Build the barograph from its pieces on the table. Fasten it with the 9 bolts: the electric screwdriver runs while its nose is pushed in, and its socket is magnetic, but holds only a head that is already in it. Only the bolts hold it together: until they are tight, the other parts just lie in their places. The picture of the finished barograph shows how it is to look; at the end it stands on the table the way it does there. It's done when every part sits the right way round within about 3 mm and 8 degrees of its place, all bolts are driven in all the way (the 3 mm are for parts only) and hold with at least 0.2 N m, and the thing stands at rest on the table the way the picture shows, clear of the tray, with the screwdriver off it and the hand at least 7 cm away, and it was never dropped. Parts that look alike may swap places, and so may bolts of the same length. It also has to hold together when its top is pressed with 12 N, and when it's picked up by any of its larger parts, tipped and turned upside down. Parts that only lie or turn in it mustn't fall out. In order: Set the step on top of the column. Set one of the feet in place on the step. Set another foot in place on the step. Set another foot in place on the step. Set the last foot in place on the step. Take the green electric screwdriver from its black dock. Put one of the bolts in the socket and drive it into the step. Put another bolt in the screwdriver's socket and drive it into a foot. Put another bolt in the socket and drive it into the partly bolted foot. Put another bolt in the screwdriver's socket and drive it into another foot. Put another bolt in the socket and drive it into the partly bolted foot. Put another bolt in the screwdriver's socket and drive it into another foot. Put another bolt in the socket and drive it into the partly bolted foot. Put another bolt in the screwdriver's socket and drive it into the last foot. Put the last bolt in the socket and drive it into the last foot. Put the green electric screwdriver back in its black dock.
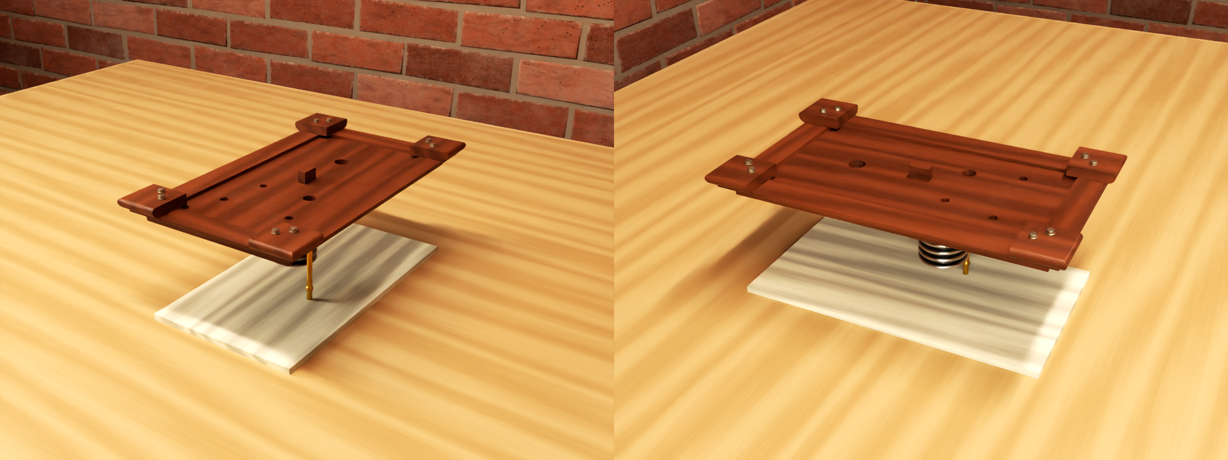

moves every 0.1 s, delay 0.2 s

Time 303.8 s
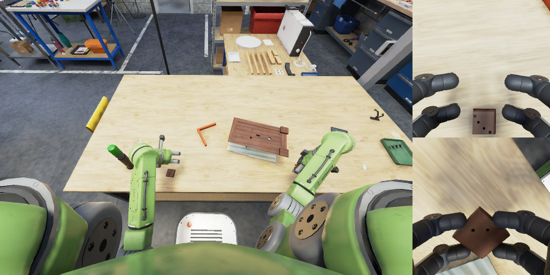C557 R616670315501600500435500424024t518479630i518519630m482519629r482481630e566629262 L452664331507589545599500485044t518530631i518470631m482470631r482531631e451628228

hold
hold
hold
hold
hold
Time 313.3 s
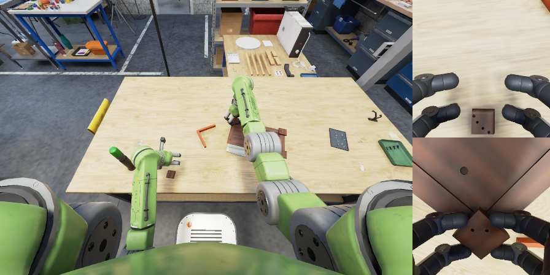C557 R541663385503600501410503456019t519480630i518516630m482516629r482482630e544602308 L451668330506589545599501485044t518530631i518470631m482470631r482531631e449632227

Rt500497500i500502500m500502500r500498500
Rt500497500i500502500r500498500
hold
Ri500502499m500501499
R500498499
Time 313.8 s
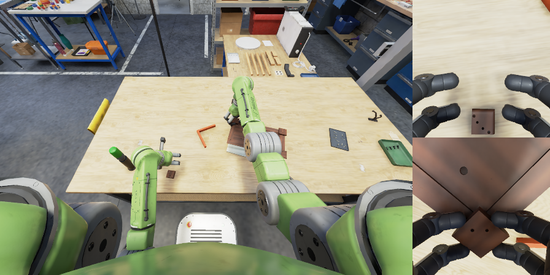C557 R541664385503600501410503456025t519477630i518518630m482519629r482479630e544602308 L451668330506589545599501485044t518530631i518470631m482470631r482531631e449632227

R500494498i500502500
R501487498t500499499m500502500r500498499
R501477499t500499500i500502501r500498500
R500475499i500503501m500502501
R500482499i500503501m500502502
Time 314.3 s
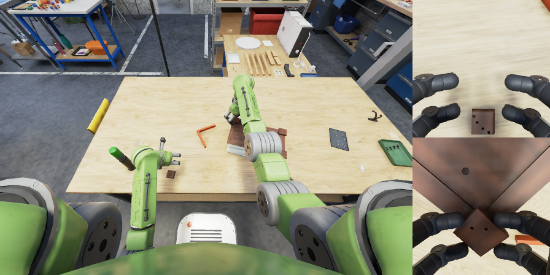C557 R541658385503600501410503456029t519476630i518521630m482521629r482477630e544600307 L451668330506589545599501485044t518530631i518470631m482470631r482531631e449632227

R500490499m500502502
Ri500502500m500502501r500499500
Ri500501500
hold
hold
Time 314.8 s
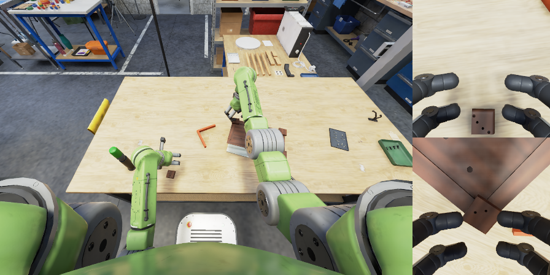C557 R541653385503600501410503456033t519475630i518524630m482524630r482476630e544597308 L451668330506589545599501485044t518530631i518470631m482470631r482531631e449632227

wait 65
R500501499500499500500
R500504499500497500500
R501510498500494501500
R501516498500491502500
R501518498499491502500
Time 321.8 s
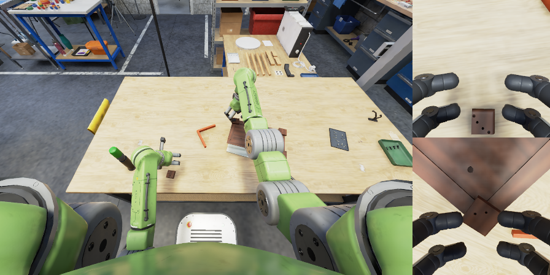C557 R541656385502600500413502450033t519475630i518524630m482524630r482476630e544598308 L451668330506589545599501485044t518530631i518470631m482470631r482531631e449632227

R500515499500493501500
R500511499500495500500
R500507498
R500503498
hold
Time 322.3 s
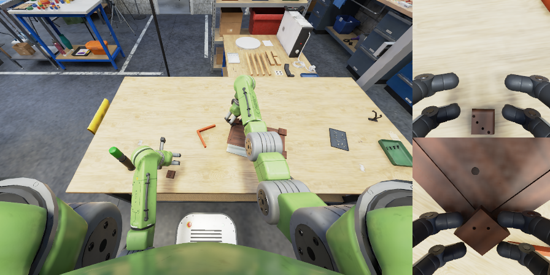C557 R541663385501600499419500442033t519475630i518524630m482524630r482476630e544602308 L451668330506589545599501485044t518530631i518470631m482470631r482531631e449632227

hold
Rt500505500i500496500m500496500r500504500
Rt500506500m500495500r500505500
Ri500496500m500495500
Rt500498500i500499500m500499500r500501500
Rt500501499i500495498m500495498r500505498
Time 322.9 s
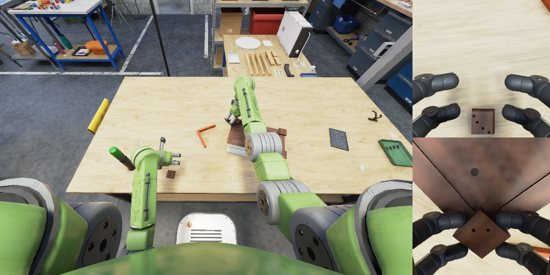C557 R541664385501600499419500442026t519479630i518521630m482521631r482479631e544602308 L451668330506589545599501485044t518530631i518470631m482470631r482531631e449632227

Rt500505497i500490495m500490495r500510495
Rt500507497i500488495m500488494r500513494
Rr500511495
Ri500491496m500492496r500510496
Rm500492497
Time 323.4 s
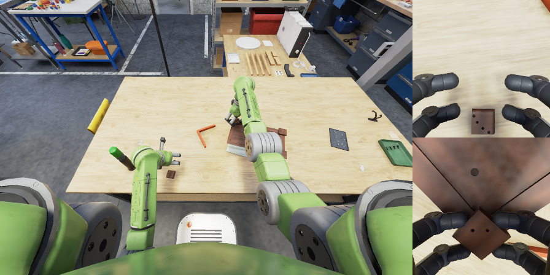C557 R541664385501600499419500442023t519480630i518518629m482518629r482481629e544602307 L451668330506589545599501485044t518530631i518470631m482470631r482531631e449632227

hold
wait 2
R500496499t500506496
R500490499500501500500
R499483500500505500500
R499478501501510500500
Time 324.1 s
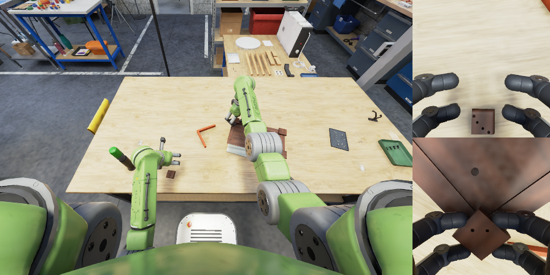C557 R541661385501600499418500443022t519480630i518518629m482518629r482481629e544601307 L451668330506589545599501485044t518530631i518470631m482470631r482531631e449632227

R499488500500510500500
R499505499500506500500
R500511499500503500500
R500510499
R501505499
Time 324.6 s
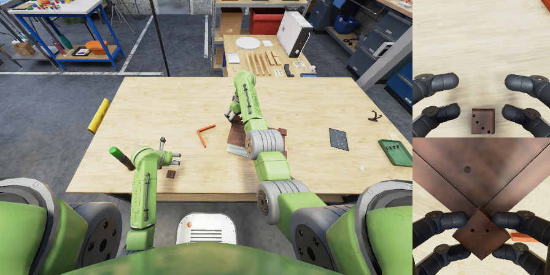C557 R540659385501600500411500454022t519480629i518518629m482518629r482481629e544599308 L451668330506589545599501485044t518530631i518470631m482470631r482531631e449632227

R500501499
hold
hold
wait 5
Rt499506496
Rm500493497
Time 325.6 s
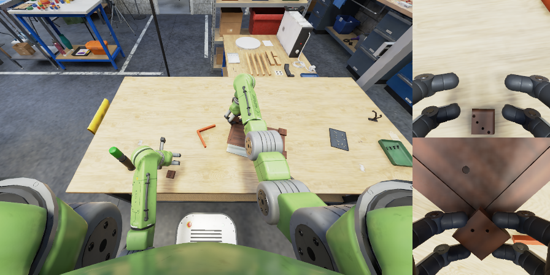C557 R540661385501600500411500454022t519480629i518518629m482518629r482481629e544600308 L451668330506589545599501485044t518530631i518470631m482470631r482531631e449632227

hold
hold
hold
Rr500509496
hold
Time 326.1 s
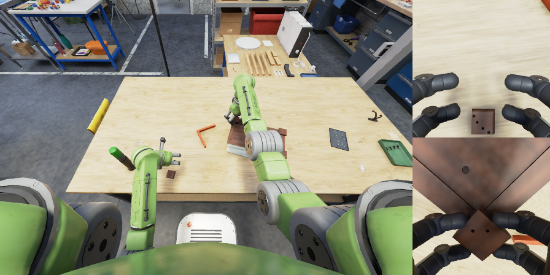C557 R540661385501600500411500454023t518480630i518518629m482518629r482481629e544600308 L451668330506589545599501485044t518530631i518470631m482470631r482531631e449632227

hold
hold
hold
hold
hold
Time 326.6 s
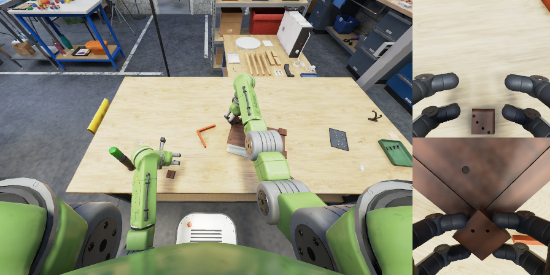C557 R540661385501600500411500454022t518480629i518518629m482518629r482481629e544600308 L451668330506589545599501485044t518530631i518470631m482470631r482531631e449632227

Rm500492497
hold
hold
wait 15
R500501499501500497500
R501503499501501494500
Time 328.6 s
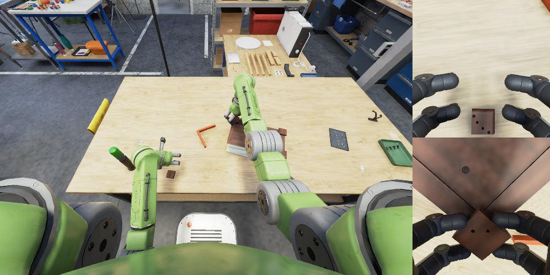C557 R540661385501600500411501454022t518480629i518519629m482518630r482481629e544600308 L451668330506589545599501485044t518530631i518470631m482470631r482531631e449632227

R501504499501501493500
R500503499501501494500
R499503499501500496500
R500503499
R501503499
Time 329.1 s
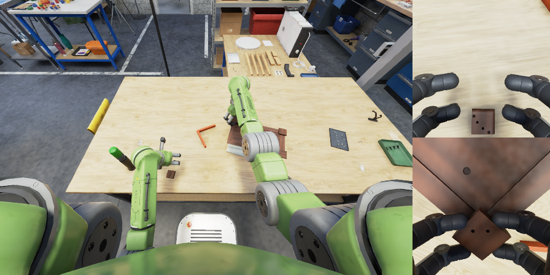C557 R541663385511599501411510455022t518480629i518519629m482518630r482481629e542602307 L451668330506589545599501485044t518530631i518470631m482470631r482531631e449632227

hold
hold
hold
R500501499
hold
Rt500505498i500493498m500493497r500507497
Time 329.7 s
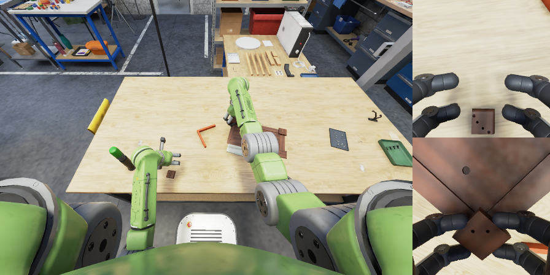C557 R541664386511599501411511455022t518480628i518518628m482518630r482481629e541602307 L451668330506589545599501485044t518530631i518470631m482470631r482531631e449632227

Rt500502499i500497499m500497499r500503499
Rt500499500i500500501m500501500r500500501
Rt500499500i500501500r500499500
Rt500498500i500502501m500502500r500499500
Rt500498500i500503501m500502500r500499499
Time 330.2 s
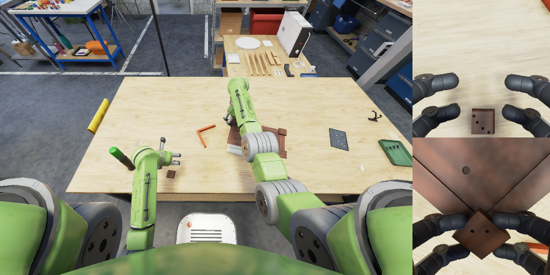C557 R541664386511599501411510455024t518479629i518519628m482520630r482479630e541602308 L451668330506589545599501485044t518530631i518470631m482470631r482531631e449632227

Ri500503501r500499499
Rt500499499i500503501
Ri500504501
R500497499m500501500
R500492499t500499500i500505502m500502500r500499499
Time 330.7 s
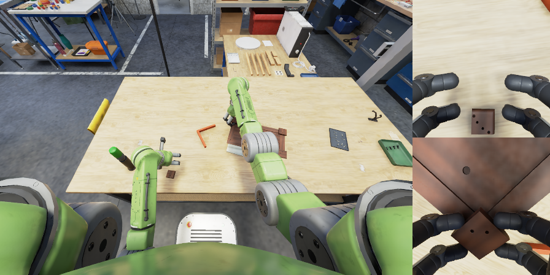C557 R541664385511599501411510455028t518476628i518521627m482521630r482478630e541602307 L451668330506589545599501485044t518530631i518470631m482470631r482531631e449632227

R500482499r500499500
R501474499t500499501i500501501m500503500r500498501
R501478499t500499502i500501501r500498501
R501486499r500498501
R500493499
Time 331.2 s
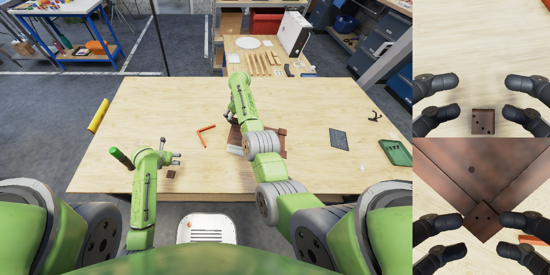C557 R541655386511599502412511455033t518475629i518525630m482524630r482476630e541598307 L451668330506589545599501485044t518530631i518470631m482470631r482531631e449632227

hold
Rm500501500
hold
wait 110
L500500499500501501500
L500500499500503502500
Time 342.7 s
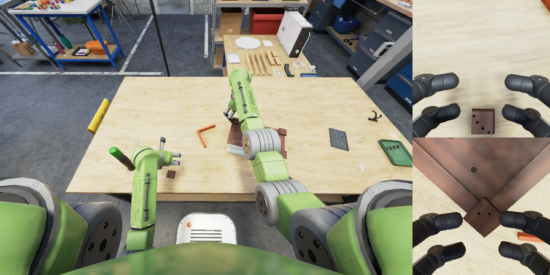C557 R541654386511599501411511455034t518475630i518525630m482526630r482475630e541597308 L451668330506589545599501485044t518530631i518470631m482470631r482531631e449632227

L500501498500508505500
L500502497499514508500
L501504496498522512500
L501506495498530516500
L500506494497534518500
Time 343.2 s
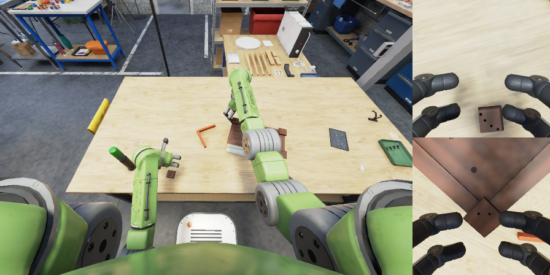C557 R541654386511599502411511455034t518475630i518525630m482526630r482475630e541597308 L451670329504590542589516458044t518530631i518470631m482470631r482531631e449633228

L500506494496535518500
L500506494496536518500
L500506494495537517500
L500506494494537517500
L500507494494537516500
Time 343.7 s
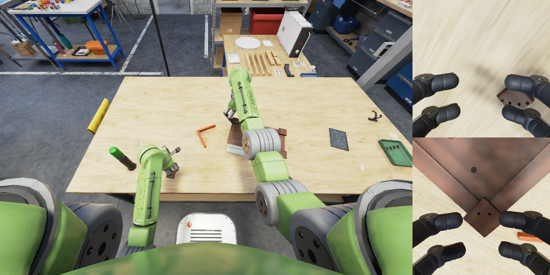C557 R541654386511599502411511455034t518475630i518525630m482526630r482475630e541597308 L451674326499594534533533411044t518530631i518470631m482470631r482531631e448634230

L500506494494537516500
L500504494494538516500
L499503495494538515500
L499503495493537514500e499506507
L499502495492537514500
